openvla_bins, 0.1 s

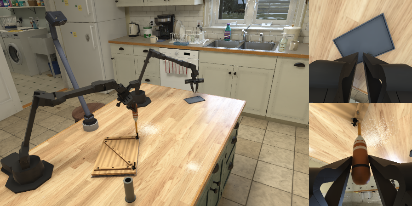R -114 34 1250, 49 66 58, -46 -37 81, 31. L 326 -90 1793, 11 94 31, -98 6 18, 9. Camera 784, -5 -90 -44

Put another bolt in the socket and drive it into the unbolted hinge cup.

128 128 128 128 128 128 103 137 128 136 132 123 124 33
